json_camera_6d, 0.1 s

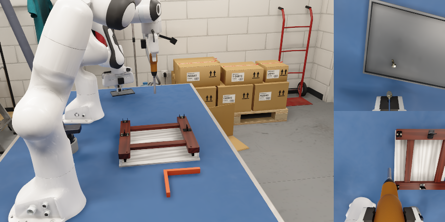R -59 -241 1316, 6 92 38, 11 37 -92, 35. L -302 -136 1864, 3 95 32, 85 -20 50, 2. Camera 618, -3 -92 -38
{"right": {"position": [-0.059, -0.241, 1.316], "rotation": [0.992, -0.095, 0.085, 0.114, 0.373, -0.921], "gripper": 0.035}, "left": {"position": [-0.302, -0.136, 1.864], "rotation": [-0.531, -0.250, 0.809, 0.846, -0.196, 0.495], "gripper": 0.002}}

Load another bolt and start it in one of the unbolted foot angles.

{"right": {"position": [-0.059, -0.242, 1.315], "rotation": [0.992, -0.099, 0.083, 0.115, 0.376, -0.919], "gripper": 0.000}, "left": {"position": [-0.263, -0.139, 1.834], "rotation": [-0.706, -0.117, 0.698, 0.707, -0.174, 0.686], "gripper": 0.000}}
